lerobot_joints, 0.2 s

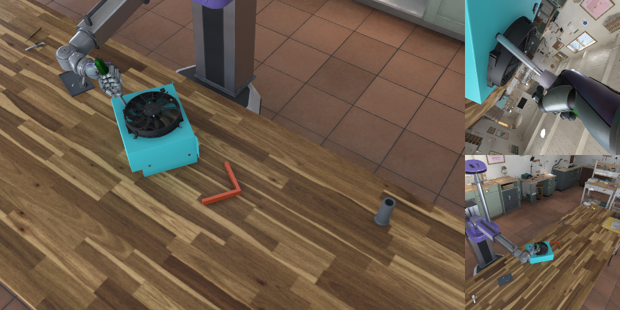R joints -5 82 248 -91 88 0, 787 291 259, 56 82 -10, -82 56 10, 0, tips 35 64 102, 19 32 75, 6 29 74, -8 26 69, -19 28 64. Torso joints 650. Base. Camera 1492 1259 1344, -51 -37 -77, -59 81 0
{"j1.pos": -5.0, "j2.pos": 81.6, "j3.pos": 248.3, "j4.pos": -90.7, "j5.pos": 87.6, "j6.pos": -0.4, "grip.pos": 0, "thumb_x.pos": 35.4, "thumb_y.pos": 64.5, "thumb_z.pos": 102.0, "index_x.pos": 18.5, "index_y.pos": 31.8, "index_z.pos": 74.7, "middle_x.pos": 5.7, "middle_y.pos": 28.6, "middle_z.pos": 73.7, "ring_x.pos": -7.8, "ring_y.pos": 26.5, "ring_z.pos": 68.6, "little_x.pos": -19.2, "little_y.pos": 28.5, "little_z.pos": 64.3, "t1.pos": 650.0, "forward.pos": 0.0, "left.pos": 0.0, "turn_left.pos": 0.0}

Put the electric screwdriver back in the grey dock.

{"j1.pos": -5.0, "j2.pos": 81.7, "j3.pos": 247.7, "j4.pos": -90.8, "j5.pos": 87.6, "j6.pos": -0.3, "grip.pos": 0, "thumb_x.pos": 34.6, "thumb_y.pos": 65.9, "thumb_z.pos": 101.7, "index_x.pos": 18.9, "index_y.pos": 31.2, "index_z.pos": 73.4, "middle_x.pos": 5.8, "middle_y.pos": 29.2, "middle_z.pos": 73.8, "ring_x.pos": -7.9, "ring_y.pos": 26.5, "ring_z.pos": 68.4, "little_x.pos": -18.0, "little_y.pos": 29.4, "little_z.pos": 55.2, "t1.pos": 650.1, "forward.pos": 0.0, "left.pos": -0.1, "turn_left.pos": 0.0}
